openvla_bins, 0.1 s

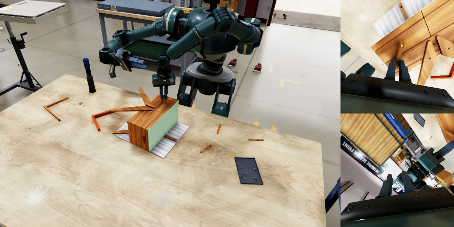R -128 -225 1097, 91 27 -32, 20 40 89, 26. L -34 -91 1236, -2 79 61, -98 12 -18, 10. Base. Camera 860, 1 -79 -61

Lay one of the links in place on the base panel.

128 128 128 128 128 128 60 128 129 129 128 129 128 0 128 128 128
